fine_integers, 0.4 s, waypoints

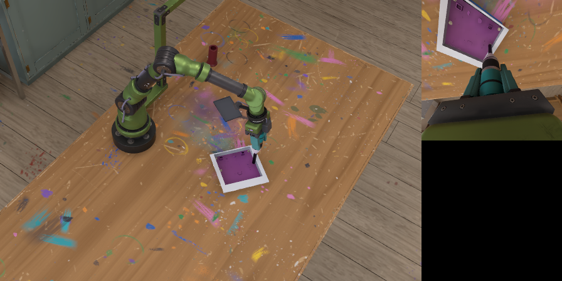R 456 151 170, 21 1 -98, -4 100 0, 39. Camera 841 -889 1657, -29 51 -81, 83 56 6
45636,15130,16952,-511,29246,66,3871

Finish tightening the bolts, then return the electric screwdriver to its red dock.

45602,15217,16099,-522,29116,150,2913
